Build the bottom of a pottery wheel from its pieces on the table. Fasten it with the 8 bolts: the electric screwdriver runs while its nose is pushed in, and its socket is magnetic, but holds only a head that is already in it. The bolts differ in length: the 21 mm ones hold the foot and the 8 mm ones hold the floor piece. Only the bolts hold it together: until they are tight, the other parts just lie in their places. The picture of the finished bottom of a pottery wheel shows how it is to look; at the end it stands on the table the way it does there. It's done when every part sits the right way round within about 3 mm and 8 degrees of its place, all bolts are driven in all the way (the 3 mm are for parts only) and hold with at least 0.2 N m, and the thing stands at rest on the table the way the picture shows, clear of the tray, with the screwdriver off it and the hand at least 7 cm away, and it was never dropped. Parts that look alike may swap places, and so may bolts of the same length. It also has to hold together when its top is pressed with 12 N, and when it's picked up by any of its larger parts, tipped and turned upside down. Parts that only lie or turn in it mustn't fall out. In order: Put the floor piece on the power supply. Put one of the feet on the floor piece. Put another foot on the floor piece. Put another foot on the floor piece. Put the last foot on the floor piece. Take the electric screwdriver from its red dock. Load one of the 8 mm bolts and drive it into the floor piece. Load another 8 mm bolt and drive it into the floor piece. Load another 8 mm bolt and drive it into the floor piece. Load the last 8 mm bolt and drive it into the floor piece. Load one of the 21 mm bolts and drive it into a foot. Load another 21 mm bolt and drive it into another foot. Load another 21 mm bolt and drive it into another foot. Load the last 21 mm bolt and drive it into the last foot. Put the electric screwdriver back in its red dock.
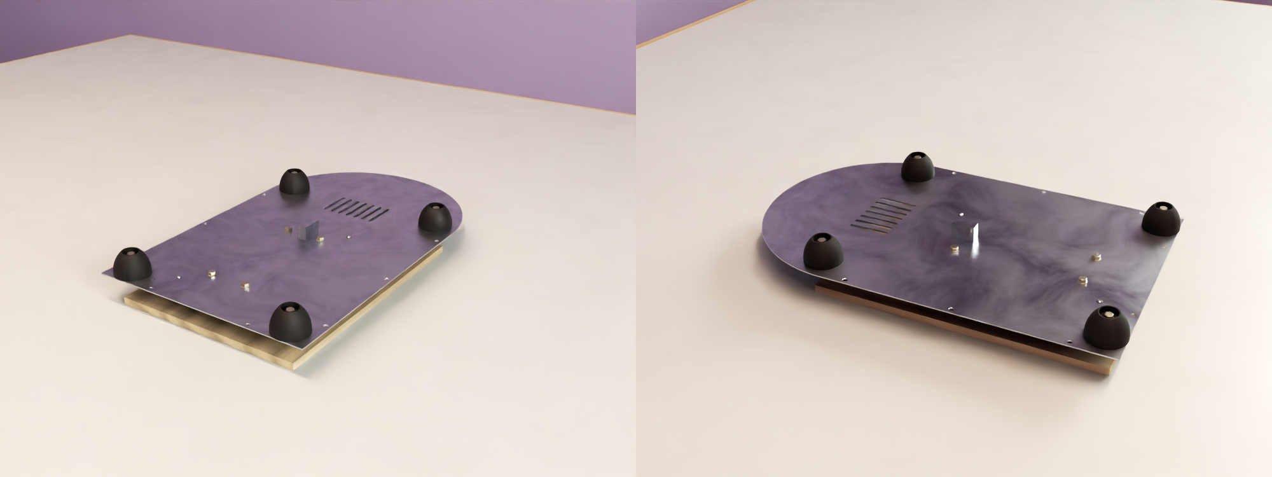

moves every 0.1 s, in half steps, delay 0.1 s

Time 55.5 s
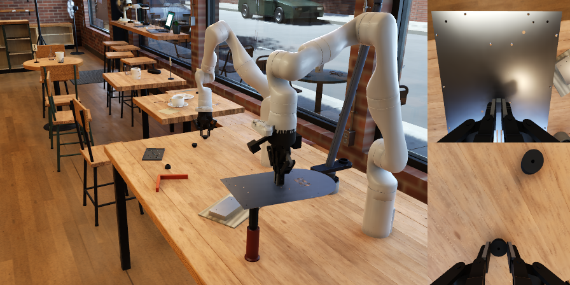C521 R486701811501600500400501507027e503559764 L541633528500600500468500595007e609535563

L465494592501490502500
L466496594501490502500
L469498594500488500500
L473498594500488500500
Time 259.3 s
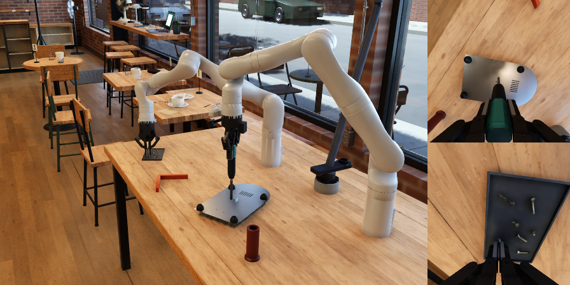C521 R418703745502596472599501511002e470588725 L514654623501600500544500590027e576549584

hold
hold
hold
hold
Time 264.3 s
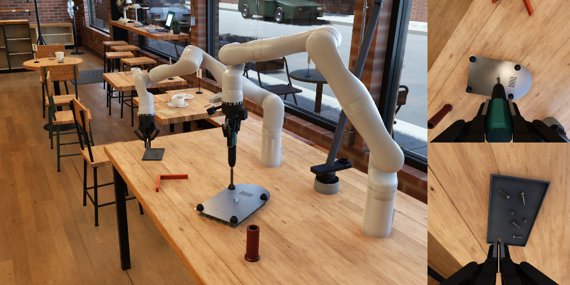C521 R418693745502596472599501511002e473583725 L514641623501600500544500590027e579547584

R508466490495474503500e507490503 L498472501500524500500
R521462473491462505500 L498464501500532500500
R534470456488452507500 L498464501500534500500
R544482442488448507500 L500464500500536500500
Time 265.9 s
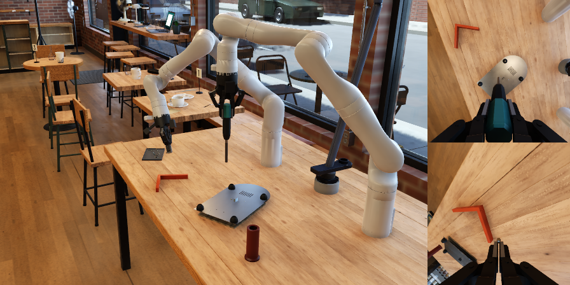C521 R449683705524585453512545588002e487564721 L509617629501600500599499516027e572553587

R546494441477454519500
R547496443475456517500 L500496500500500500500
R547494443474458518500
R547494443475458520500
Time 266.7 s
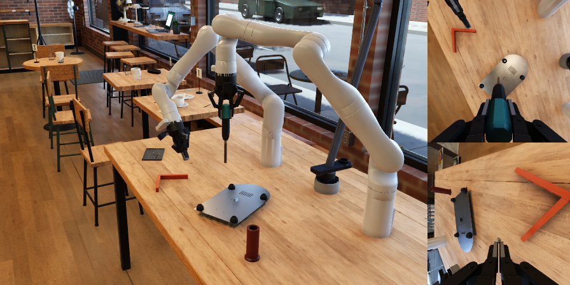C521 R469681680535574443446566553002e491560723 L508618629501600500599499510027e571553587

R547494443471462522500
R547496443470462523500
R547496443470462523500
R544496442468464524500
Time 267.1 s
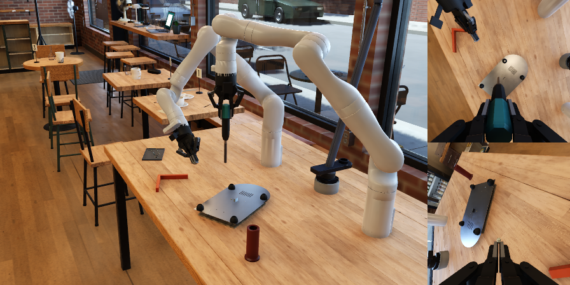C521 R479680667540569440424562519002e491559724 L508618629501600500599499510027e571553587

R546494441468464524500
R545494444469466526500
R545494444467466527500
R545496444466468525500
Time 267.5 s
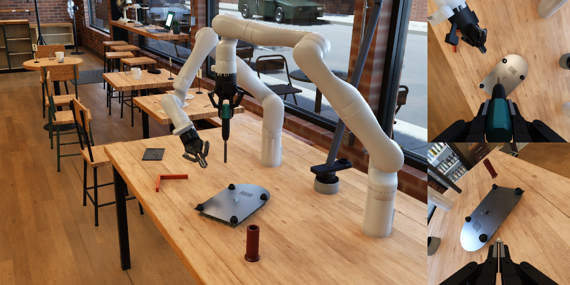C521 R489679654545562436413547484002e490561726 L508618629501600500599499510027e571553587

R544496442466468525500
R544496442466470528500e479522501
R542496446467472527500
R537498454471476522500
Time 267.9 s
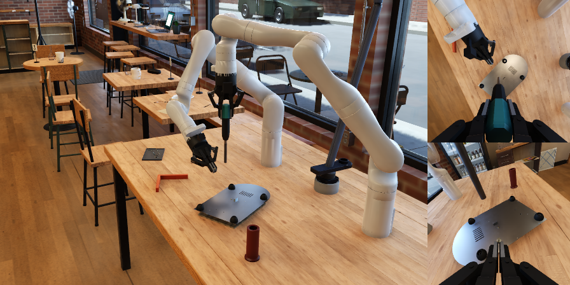C521 R498678642549556433414521454002e486566727 L508618629501600500599499510027e571553587

R528500462478482518500
R522500470487490510500
R518500480495496503500
R510500489
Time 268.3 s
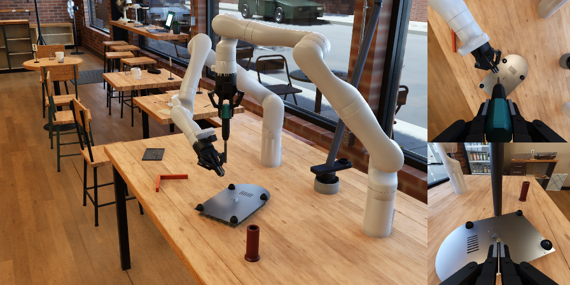C521 R505678633552551431420501441002e482570727 L508618629501600500599499510027e571553587

hold
hold
hold
hold
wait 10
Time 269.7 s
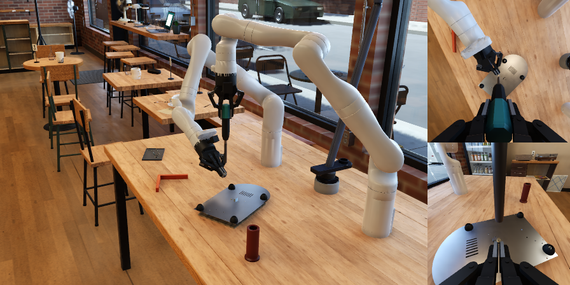C521 R506678632552551431420501440002e482570726 L508618629501600500599499510027e571553587

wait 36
L501502502
L499514503
L499524503500498500500
L500528500
L500526500500498500500e495502489
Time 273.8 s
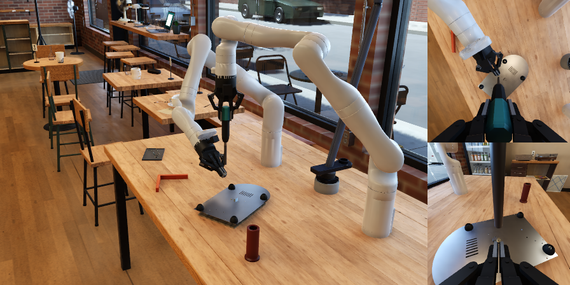C521 R506678632552551431420501440002e482570726 L508620630501600500599499511027e571553586

L500520500
L500516500
L500510500
R500498500 L500508500
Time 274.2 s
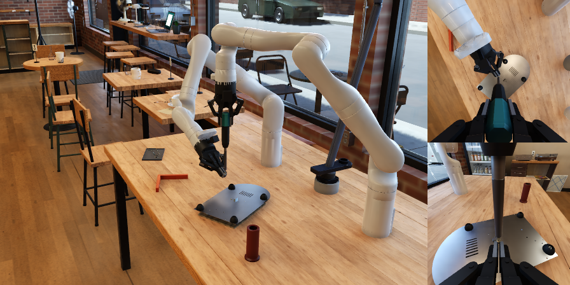C521 R506678632552551431420501440002e482570726 L508626629501600500599499512027e571554585

L500504500
R500498500498500501500 L502502499
R500500500 L502502499
hold
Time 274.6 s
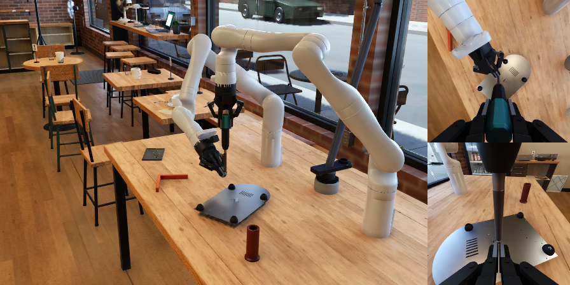C521 R506677632552551431420500440002e482570727 L508627629501600500599499512027e571554584

L500500500
L498500501
hold
L501502502
L501502502
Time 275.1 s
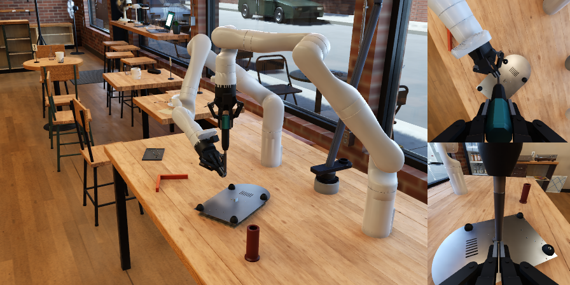C521 R506678632551551431420500440002e482570727 L508628629501600500599499512027e571554584

L500502500
hold
L500502500
hold
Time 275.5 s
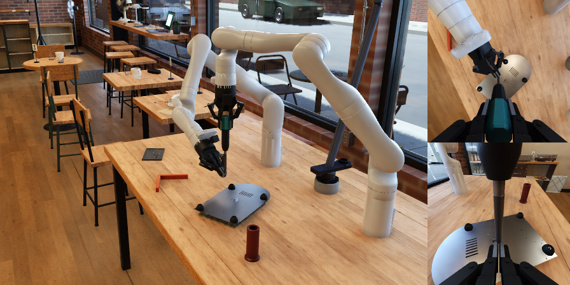C521 R506678632551551431420500440002e482570727 L508628630501600500599499512027e571554584

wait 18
R500500500500500500514
R500500500500500500512
hold
hold
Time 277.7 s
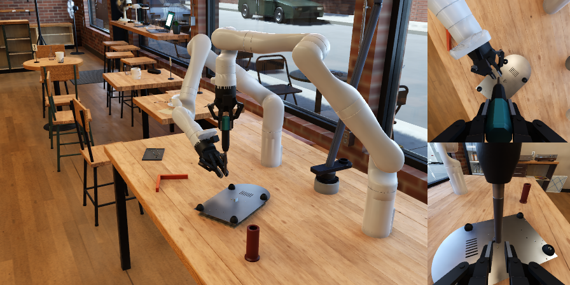C521 R506678632551551431420500440020e482570727 L508629630501600500599499512027e571554584

R494500506
R481500523501500502500
R464502545504500507500
R452502567509498515500
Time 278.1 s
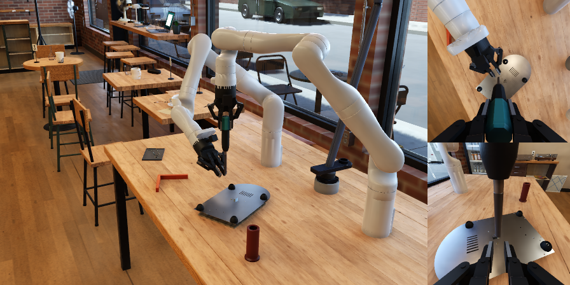C521 R505678634551551431420500440018e482570728 L508629630501600500599499512027e571554584

R446502580513496520492
R437504588516494523500e543454509
R436506591517494525500
R436506591517494525500
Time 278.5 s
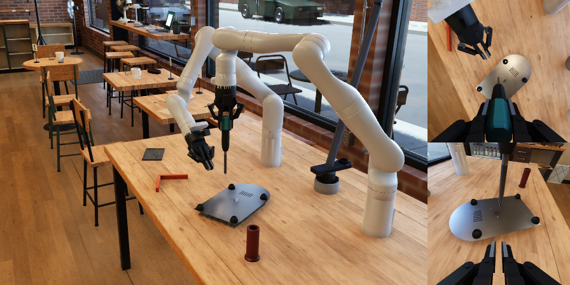C521 R491678652544565438422493438010e489562732 L508629630501600500599499512027e571554584

R435506594517494525500 L500498493
R437506593519492523500 L500500474
R434506592519492523500 L497502450
R436506591519492523500e522482498 L497506429
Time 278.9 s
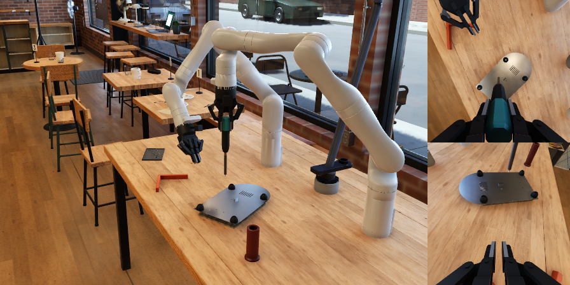C521 R478680672533579449427488433010e497555735 L508629626501600499599499512027e571553583

R434506592519492523500 L495510416
R438506590519492523500 L496510409
R435506594521492522500 L493514413
R435506594521492522500 L494526426
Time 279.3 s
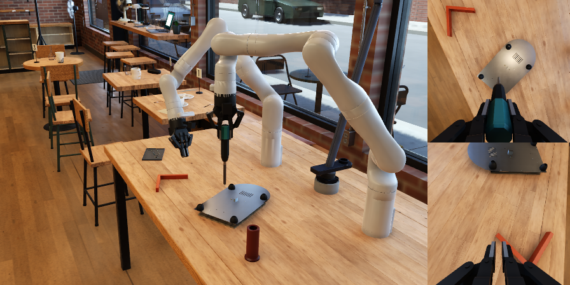C521 R464681692521590462433485428010e501552736 L507631608501600500599499512027e575550573

R436504591521492522500 L496536444
R436504591521490522500e507494496 L499542468
R435504589521490522500 L501542486
R436504591520492521500 L500536496
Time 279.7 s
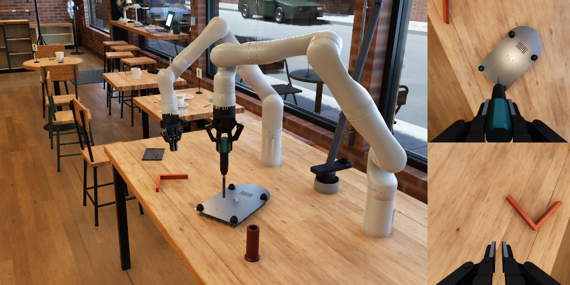C521 R451682712508597476440486421010e502551737 L506640598501600500599499512027e576550566

R435504594521492520500 L499524498
R436506591521490520500 L500510500
R437506588523490521500
R436506591523492521500 L500498500
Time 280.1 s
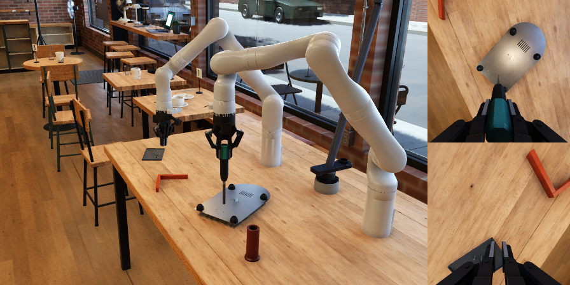C521 R437683732495599491448490415010e502552738 L506644598501600500599499512027e575550565

R438506587521492520500e488508496
R443510582520492518500
R449516569518492515500
R462526556517494513500e480518505
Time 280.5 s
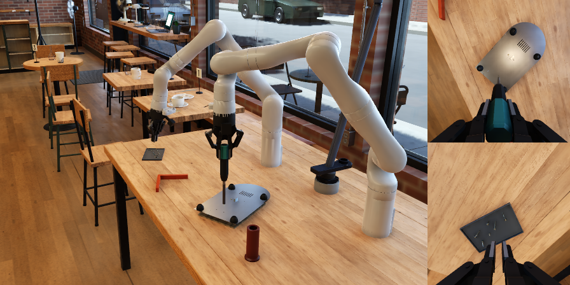C521 R424685750482598505454496411010e499554739 L506644598501600500599499512027e575550565

R475536536513496510500
R488538515509498506500
R498530504
R502516499
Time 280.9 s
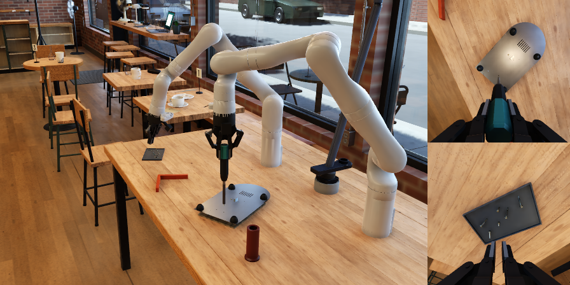C521 R419692757476596512456501410010e495558740 L506644598501600500599499512027e575550565

R500504500501500502500
hold
hold
hold
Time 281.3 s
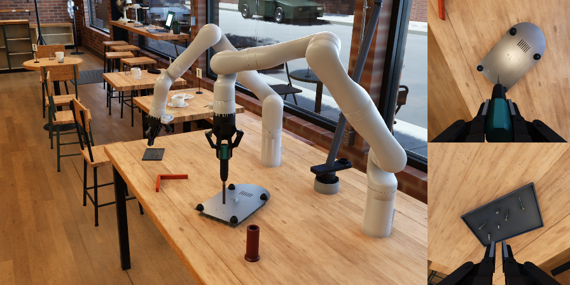C521 R419693757476596513456501410010e494559739 L506644598501600500599499512027e575550565

hold
hold
hold
hold
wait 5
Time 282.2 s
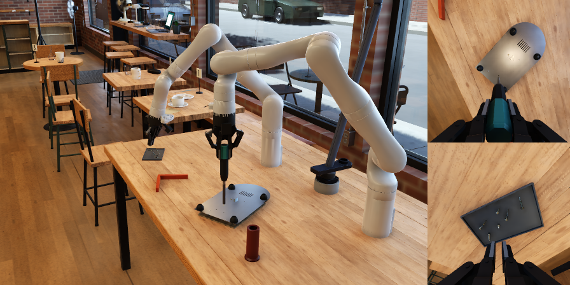C521 R419693757475596513456501410010e494559739 L506644598501600500599499512027e575550565

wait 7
L500500500
L501510502
L501518502
L501522502
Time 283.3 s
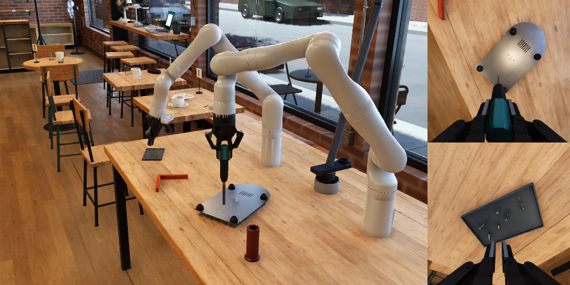C521 R420693757475596513456501410010e494559739 L506646598501600500599499512027e575551565

L500516500
L500512500
L500508500
L500506500
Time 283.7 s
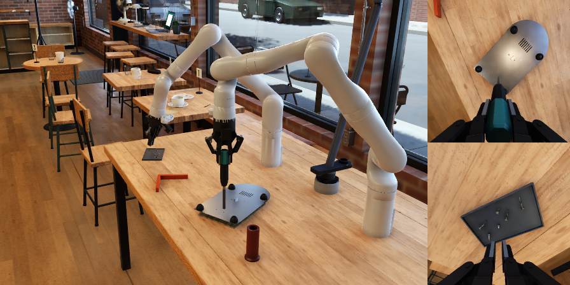C521 R420693757475596513456501410010e494559739 L506649598501600500599499512027e574551565

L500504500
L498502501
hold
L500502500
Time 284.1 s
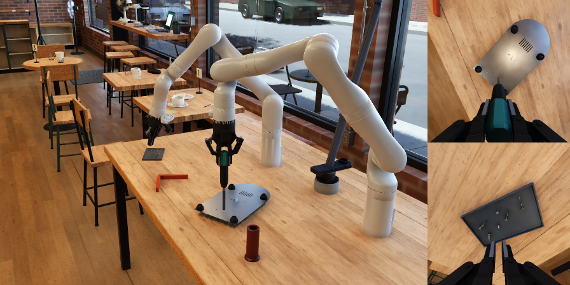C521 R420693757475596513456501410010e494559739 L506651598501600500599499512027e574552565

hold
L500500500
hold
L500500500
L500502500
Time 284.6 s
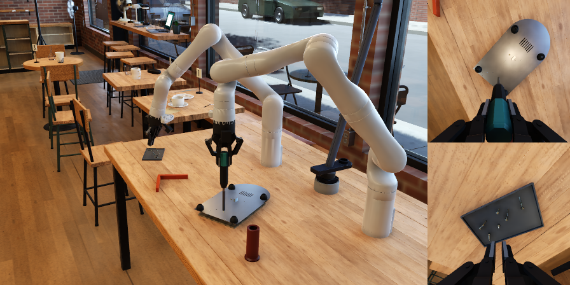C521 R420693757475596513456501410010e494559739 L506651598501600500599499512027e573552565

L500502500
L500502500
hold
hold
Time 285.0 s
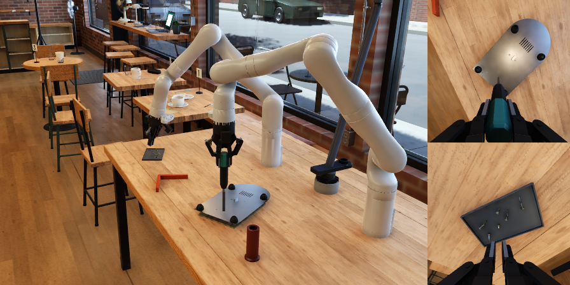C521 R420693757475596513456501410010e494559739 L506652598501600500599499512027e573552565

hold
hold
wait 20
R500502500
R502512499 L500502500
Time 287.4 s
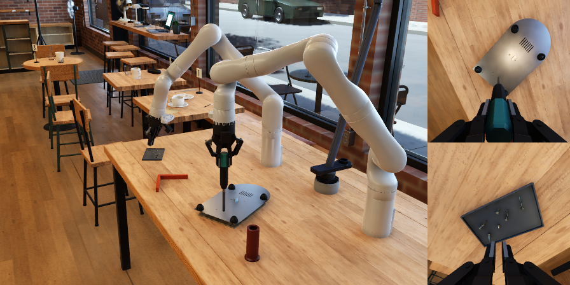C521 R419693757475596513456501410010e494559739 L506652598501600500599499512027e573552565

R502524499500498500500 L500506500
R502532499 L500506500
R500530500 L500506500
R500524500 L500508500
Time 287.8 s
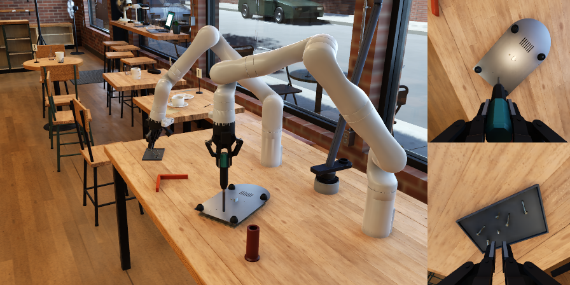C521 R420698757475596513457501410010e492561740 L506652598501600500599499512027e573552565

R500520500 L500510500
R500516500 L500512500
R500512500 L500512500
R500506500 L502514499
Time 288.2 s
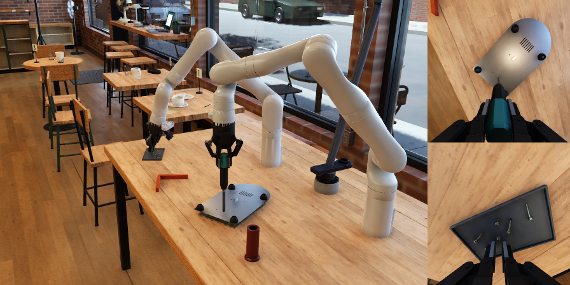C521 R420702757475596513457501410010e489563740 L506653598501600500599499512027e573552565

R500504500 L502514499
L500514500
R500504500 L499514498
hold
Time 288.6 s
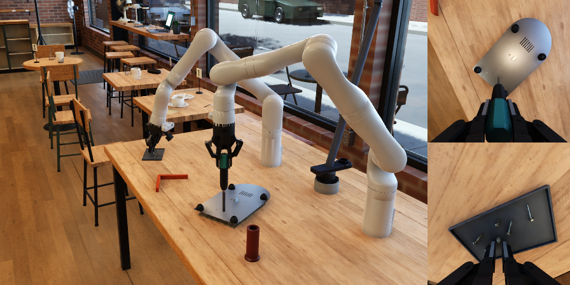C521 R420703757475596513457501410010e489564740 L506653598501600500599499512027e573552565

R500504500500498500490
hold
hold
R502498499
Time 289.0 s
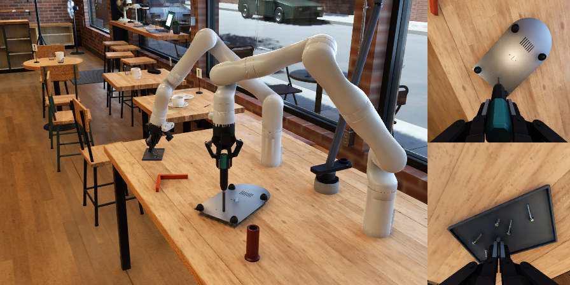C521 R420703757475596512458501409002e489564741 L506653598501600500599499512027e573552565

hold
hold
R498504501
hold
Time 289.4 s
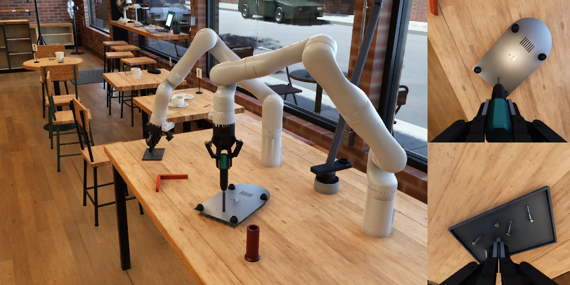C521 R420703757475596512458501409002e489564740 L506653598501600500599499512027e573552565

hold
hold
hold
hold
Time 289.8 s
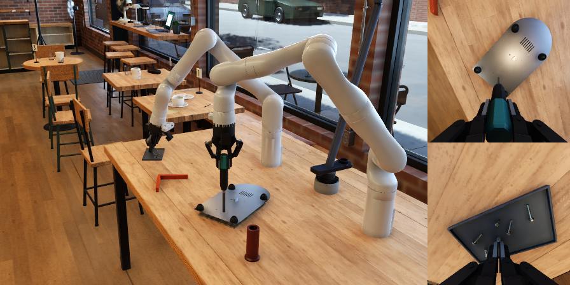C521 R420703757475596512458501409002e489564741 L506654598501600500599499512027e573552565

hold
hold
hold
hold
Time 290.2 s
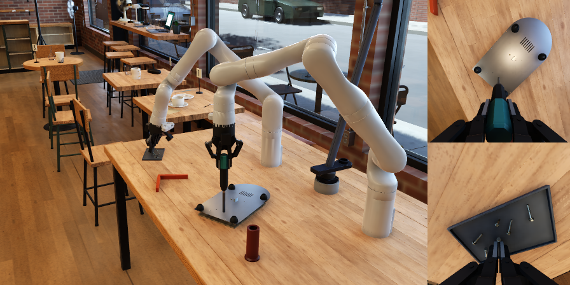C521 R420703757475596512458501409002e489564741 L506654598501600500599499512027e573552565

hold
hold
hold
hold
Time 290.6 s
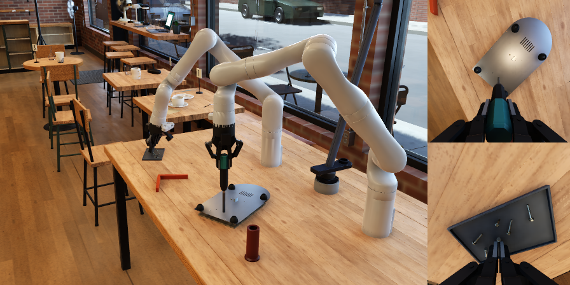C521 R420703757475596512458501409002e489564741 L506654598501600500599499512027e573552565

hold
hold
hold
hold
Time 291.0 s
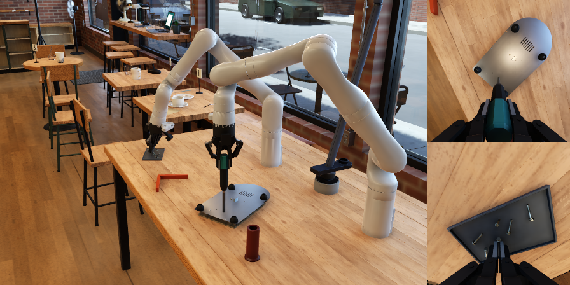C521 R420703757475596512458501409002e489564741 L506654598501600500599499512027e573552565

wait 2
R501498502 L500506500
R501480502 L500486500
R500460500 L500466500
R497448499 L500452500
R500460500 L500448500
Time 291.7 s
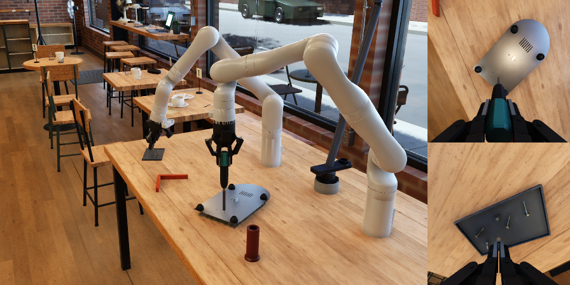C521 R420697757475596512458501409002e491561741 L506649598501600500599499512027e573552565

R501478502 L502458499
L500468500
L498480501
hold
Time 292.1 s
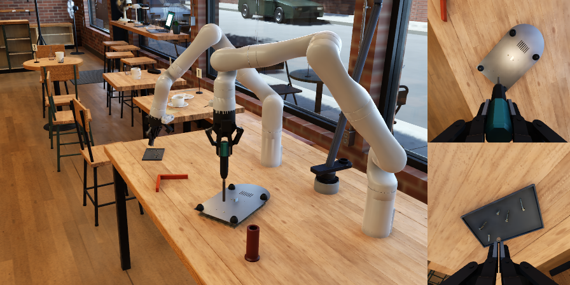C521 R420693757475596512458501409002e494559741 L506641598501600500599499512027e576550566

hold
hold
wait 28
R500498500 L500496500
R503482493495502496500 L500472500500502500500
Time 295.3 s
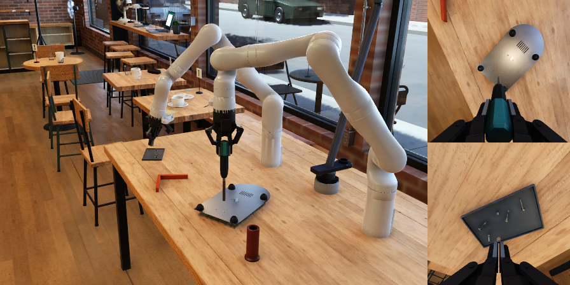C521 R420693757475596512458501409002e494559741 L506641598501600500599499512027e576550566

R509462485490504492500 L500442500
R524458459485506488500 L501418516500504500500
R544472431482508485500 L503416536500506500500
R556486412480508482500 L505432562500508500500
